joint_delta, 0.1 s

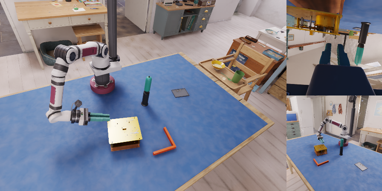R joints 49 62 90 19 110 -15, 353 -108 108, 28 92 -27, -96 28 -6, 12. Camera 864 -286 812, -57 43 -70, 51 85 11

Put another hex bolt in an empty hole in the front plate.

R436467487460504525500
